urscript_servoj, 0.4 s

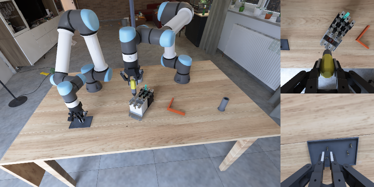R joints -19 5 134 140 90 168, 477 -424 47, 1 0 -100, -12 -99 0, 12. L joints 37 13 82 95 90 37, 448 -41 299, -1 0 -100, 0 100 0, 30. Camera 1102 -23 760, -76 2 -65, 8 100 -6
servoj([-0.3317, 0.0945, 2.3455, 2.4400, 1.5714, 2.9290]) # right
rq_move(220) # right
servoj([0.6432, 0.2311, 1.4363, 1.6664, 1.5626, 0.6434]) # left
rq_move(166) # left

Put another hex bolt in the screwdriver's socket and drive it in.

servoj([-0.3317, 0.1238, 2.3567, 2.4804, 1.5715, 2.9290]) # right
servoj([0.6424, 0.2322, 1.4465, 1.6765, 1.5601, 0.6422]) # left
rq_move(255) # left
